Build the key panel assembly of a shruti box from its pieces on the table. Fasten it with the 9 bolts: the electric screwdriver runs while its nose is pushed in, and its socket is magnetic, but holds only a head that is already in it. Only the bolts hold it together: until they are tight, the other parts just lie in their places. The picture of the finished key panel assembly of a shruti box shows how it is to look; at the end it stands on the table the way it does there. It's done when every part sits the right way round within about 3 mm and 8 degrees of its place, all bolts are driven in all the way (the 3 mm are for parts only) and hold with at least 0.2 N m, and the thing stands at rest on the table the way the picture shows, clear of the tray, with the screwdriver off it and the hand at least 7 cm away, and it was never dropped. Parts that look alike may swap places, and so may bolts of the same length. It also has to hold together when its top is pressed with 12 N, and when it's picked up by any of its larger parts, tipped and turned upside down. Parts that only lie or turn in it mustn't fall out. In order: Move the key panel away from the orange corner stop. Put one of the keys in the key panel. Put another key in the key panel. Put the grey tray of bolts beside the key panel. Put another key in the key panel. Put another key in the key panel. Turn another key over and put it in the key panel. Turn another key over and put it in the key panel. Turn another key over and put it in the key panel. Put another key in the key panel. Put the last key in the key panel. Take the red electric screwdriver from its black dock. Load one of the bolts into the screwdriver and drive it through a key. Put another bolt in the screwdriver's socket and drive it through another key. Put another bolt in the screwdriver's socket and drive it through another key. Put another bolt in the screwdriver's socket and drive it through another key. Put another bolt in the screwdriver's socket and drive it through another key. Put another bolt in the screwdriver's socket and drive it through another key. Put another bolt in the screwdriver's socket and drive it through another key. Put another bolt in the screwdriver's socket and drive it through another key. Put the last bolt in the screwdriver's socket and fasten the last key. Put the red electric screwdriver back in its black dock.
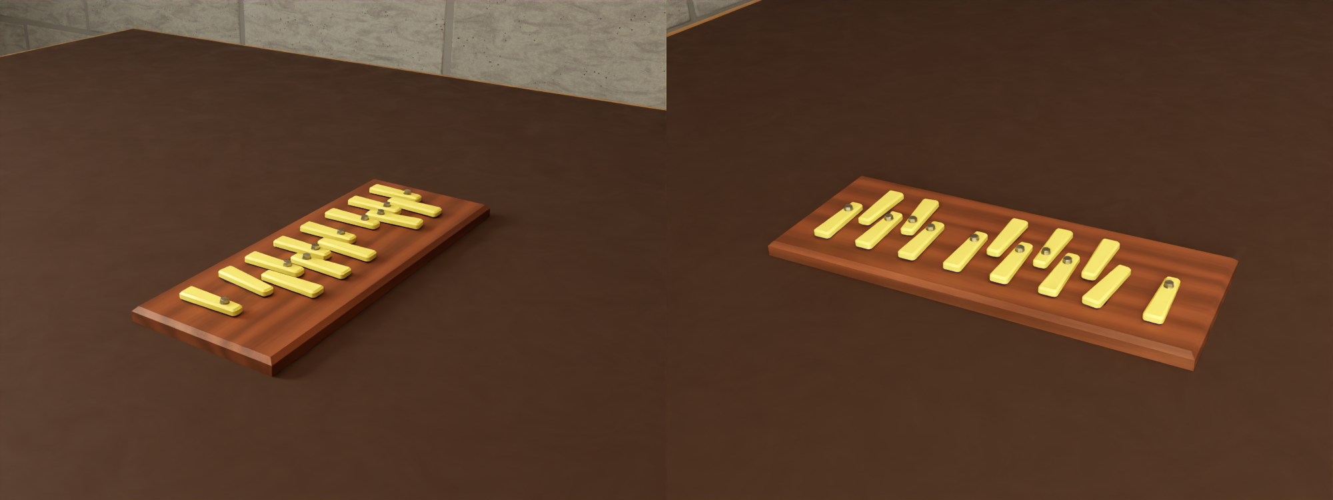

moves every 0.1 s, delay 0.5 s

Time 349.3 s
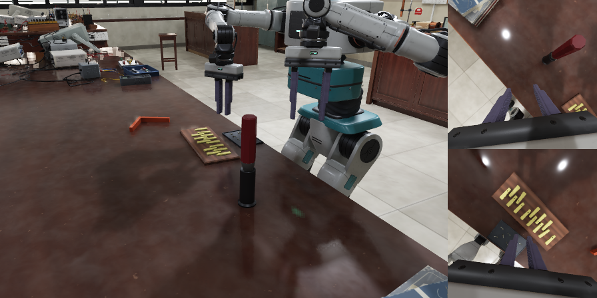C524 R501595546499600499412499547023e493518621 L553570460496599484402499518060e623530453

R513479509501472500500 L469496483
R511480508501476500500 L469494482
R509487506500483499500 L470499483
R504494503500491499500 L472500485
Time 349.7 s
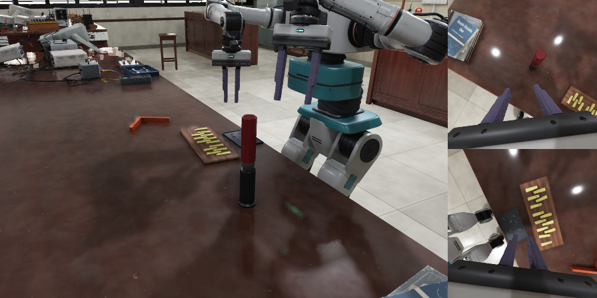C524 R508585550500600499400500502026e493512624 L541558453488597478412500548064e616522453

R502498501 L480500490
R501499500501499500500 L489500494
hold
hold
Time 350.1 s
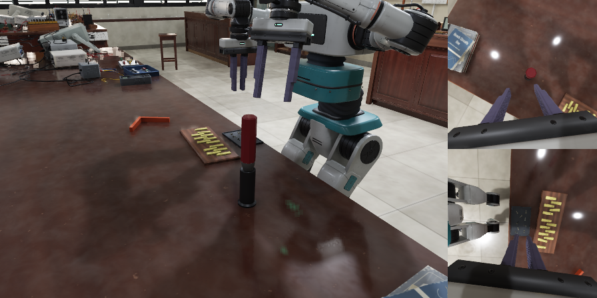C524 R514576554499600499408499460021e493510627 L528555446488597478413500548064e605518455

hold
hold
hold
hold
